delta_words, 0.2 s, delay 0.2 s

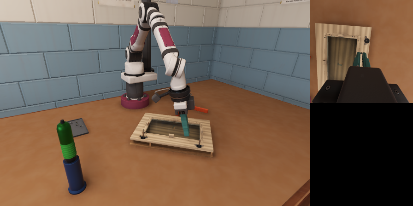R 121 345 527, 24 97 5, -21 10 -97, 6. Camera 426, 1 40 91, 100 -2 0

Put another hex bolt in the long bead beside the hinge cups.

R right 48 down 16 away 6 tipnear 7 ccw 18 tipleft 3 close 6
